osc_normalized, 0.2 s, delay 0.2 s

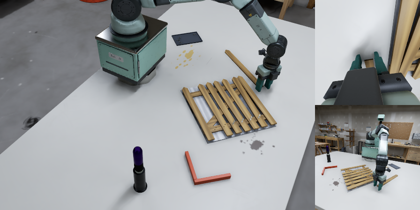R 561 207 12, -1 1 -100, -59 -81 0, 40. Camera 681 -920 958, -36 59 -72, 85 52 0

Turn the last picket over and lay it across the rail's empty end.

[-0.085, 0.059, 0.007, 0.000, 0.000, 0.000, 0.15]
